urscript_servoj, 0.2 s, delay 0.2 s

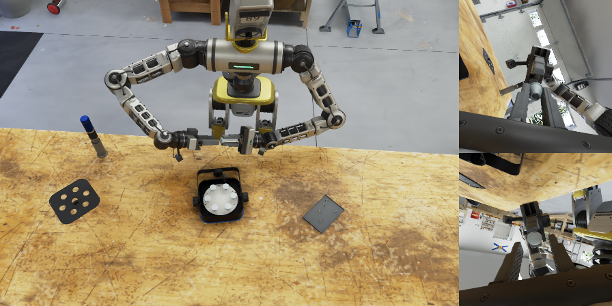R joints 76 64 -101 111 -27 56 -131, 312 -104 164, -32 88 -34, -75 -46 -47, 42. L joints 20 38 -76 113 31 27 -123, 298 -61 150, 31 -90 31, -56 9 82, 19. Torso joints 386. Base. Camera 1158 27 1245, -59 -5 -81, -8 100 0
servoj([1.3179, 1.1218, -1.7632, 1.9401, -0.4650, 0.9745, -2.2856]) # right
rq_move(158) # right
servoj([0.3470, 0.6692, -1.3214, 1.9649, 0.5458, 0.4729, -2.1508]) # left
rq_move(210) # left
set_torso([0.386])
set_base([0.000, 0.000, 0.0000])

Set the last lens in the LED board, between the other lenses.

servoj([1.3105, 1.1120, -1.7629, 1.9445, -0.4663, 0.9607, -2.2861]) # right
servoj([0.3204, 0.6394, -1.3118, 1.9372, 0.5416, 0.5093, -2.1642]) # left
rq_move(254) # left
set_base([0.000, 0.000, 0.0001])
